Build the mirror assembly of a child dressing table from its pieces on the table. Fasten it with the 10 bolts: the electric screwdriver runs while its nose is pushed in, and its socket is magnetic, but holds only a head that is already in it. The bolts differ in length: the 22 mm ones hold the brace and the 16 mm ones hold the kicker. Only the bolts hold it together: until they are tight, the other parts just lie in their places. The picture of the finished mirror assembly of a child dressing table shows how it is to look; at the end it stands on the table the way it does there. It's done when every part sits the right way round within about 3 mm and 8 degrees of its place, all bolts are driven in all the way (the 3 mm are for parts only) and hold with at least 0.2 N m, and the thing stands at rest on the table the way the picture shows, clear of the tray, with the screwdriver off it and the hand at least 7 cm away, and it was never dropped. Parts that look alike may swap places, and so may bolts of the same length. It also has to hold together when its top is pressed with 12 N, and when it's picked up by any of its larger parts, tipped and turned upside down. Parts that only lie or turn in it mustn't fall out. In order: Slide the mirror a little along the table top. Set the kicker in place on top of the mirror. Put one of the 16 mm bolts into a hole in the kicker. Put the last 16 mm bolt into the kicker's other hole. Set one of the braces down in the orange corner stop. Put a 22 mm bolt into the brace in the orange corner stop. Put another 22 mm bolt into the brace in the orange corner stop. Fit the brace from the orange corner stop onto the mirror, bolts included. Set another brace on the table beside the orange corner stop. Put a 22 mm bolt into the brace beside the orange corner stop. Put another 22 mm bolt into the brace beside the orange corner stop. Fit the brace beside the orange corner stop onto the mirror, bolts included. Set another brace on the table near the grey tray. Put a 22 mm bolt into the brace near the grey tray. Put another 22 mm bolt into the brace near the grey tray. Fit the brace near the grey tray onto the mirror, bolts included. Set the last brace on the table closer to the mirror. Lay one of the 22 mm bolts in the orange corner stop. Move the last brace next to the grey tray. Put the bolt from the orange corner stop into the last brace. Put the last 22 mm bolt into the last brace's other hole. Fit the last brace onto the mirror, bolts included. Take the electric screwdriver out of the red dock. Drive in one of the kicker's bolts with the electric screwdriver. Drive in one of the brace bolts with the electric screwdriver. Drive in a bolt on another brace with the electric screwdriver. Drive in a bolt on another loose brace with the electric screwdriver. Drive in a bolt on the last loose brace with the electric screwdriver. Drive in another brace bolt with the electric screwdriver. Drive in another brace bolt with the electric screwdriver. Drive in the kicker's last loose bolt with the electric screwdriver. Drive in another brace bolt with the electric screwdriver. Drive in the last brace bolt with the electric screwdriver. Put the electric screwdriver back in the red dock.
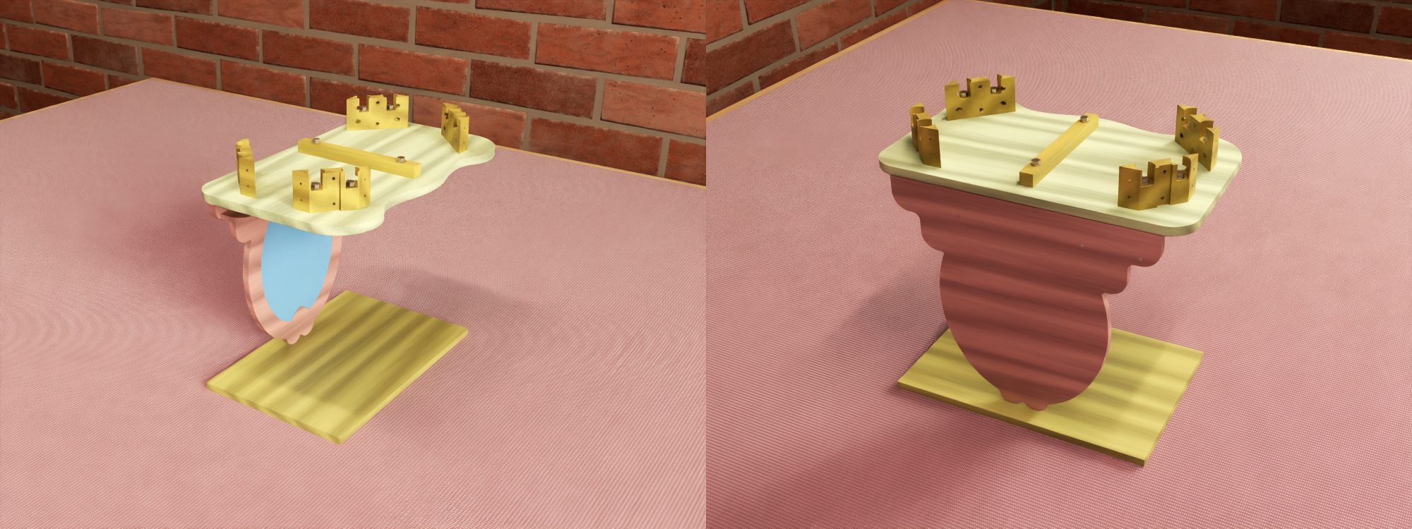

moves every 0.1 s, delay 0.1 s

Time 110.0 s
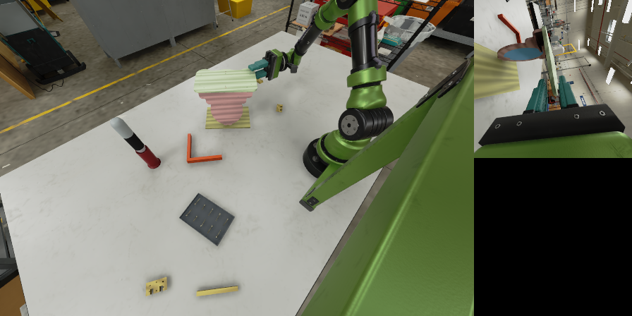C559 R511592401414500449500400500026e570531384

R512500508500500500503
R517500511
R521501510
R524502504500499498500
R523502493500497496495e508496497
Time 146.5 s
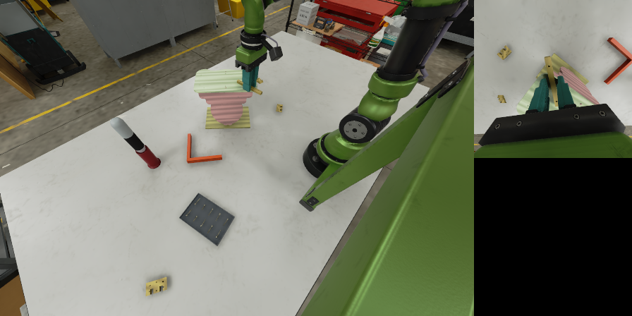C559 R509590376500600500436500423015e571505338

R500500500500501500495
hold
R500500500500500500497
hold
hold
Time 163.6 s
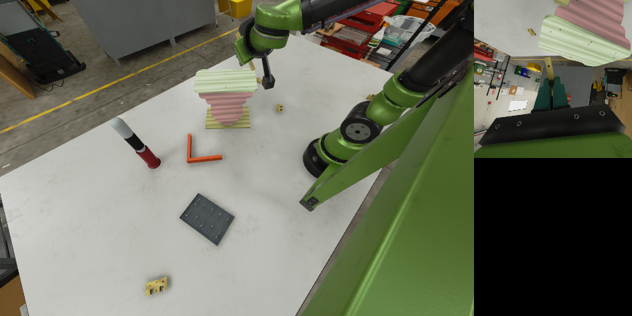C559 R505563379486556581415535461009e585504320

R482489510501502500500
R475492514501503500500
R472498517501503500500
R475504516501503500500
R479508513
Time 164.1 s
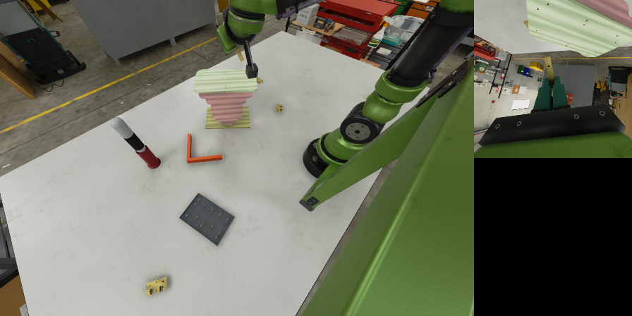C559 R495559385489555583413536465009e575504329

R486509508
R493508504500501500500
R497506501
hold
hold
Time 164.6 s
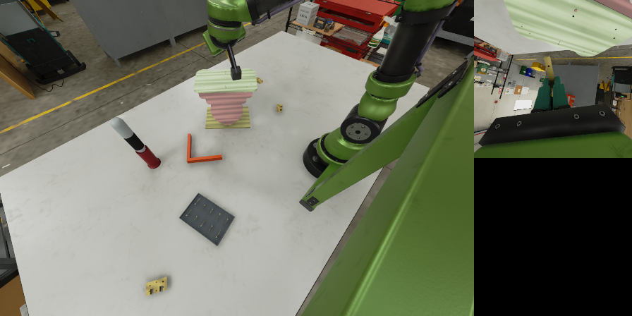C559 R488563389491555583413536467009e566506336

hold
hold
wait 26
R500497500
R501492499
R503484498499499500500
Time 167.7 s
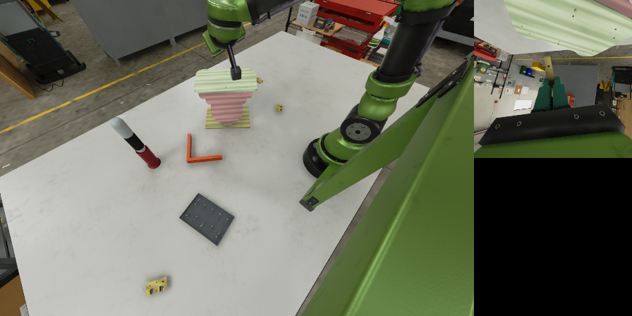C559 R488563389491555583413536467009e567506336

R507475495497498500500
R511467493496498500500
R514463491496498500500
R515465491496499499500
R514472491497499499500
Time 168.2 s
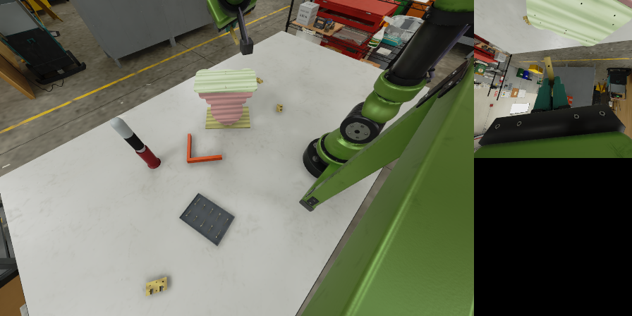C559 R493547385489560579414534462009e575504329

R511482492498499500500
R509493495
R506500497499500500500
R503502499
hold
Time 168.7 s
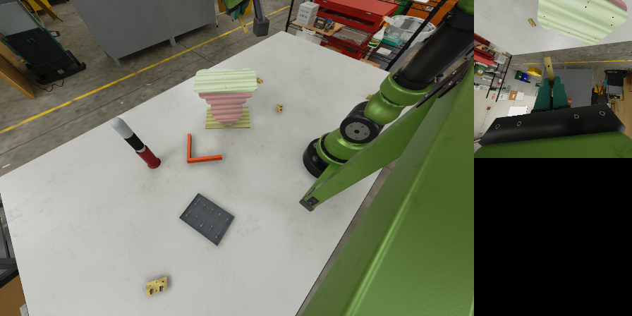C559 R498541382488562577414533460009e582504323

hold
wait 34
R500501500500502502500
R500506500500504505500
R500518500501506509500
R500528500502509512500
